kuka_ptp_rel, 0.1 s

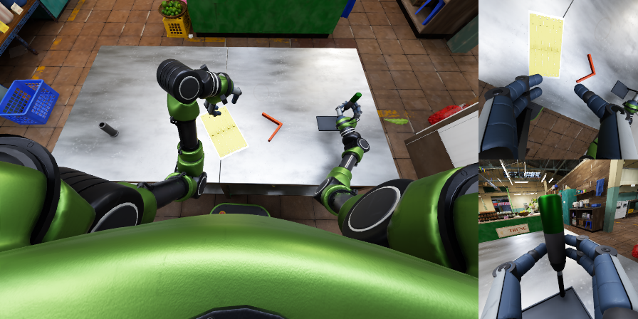R joints 39 18 58 101 -62 -19, 684 -528 883, 94 -33 4, -33 -94 -1, 23, tips 0 -24 145, 12 16 146, -12 17 146. L joints -13 16 143 29 -108 151, 475 74 1097, 30 -7 -95, 47 -85 21, 49, tips 0 34 146, 12 -32 146, -12 -33 147. Torso joints 597. Base. Camera 90 2 1577, 36 2 -93, 6 -100 0

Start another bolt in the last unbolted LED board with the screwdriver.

R: PTP_REL {A1 0.91, A2 1.47, A3 -2.64, A4 -0.20, A5 -3.57, A6 -0.85}
R: GRIP(8.1)
L: GRIP(48.9)
